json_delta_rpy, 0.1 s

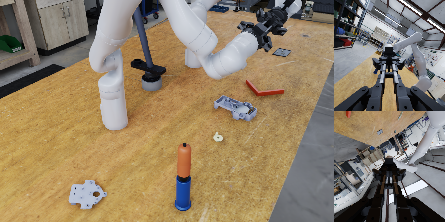R 490 -22 368, 0 100 0, -87 0 50, 17. L 490 29 369, 0 -100 0, -87 0 50, 17. Camera 752 -1003 692, -46 69 -56, 84 55 -1

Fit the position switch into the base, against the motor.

{"right": {"position": {"x": 0.6, "y": 0.8, "z": 0.0}, "grip": 0.38}, "left": {"grip": 0.00}}
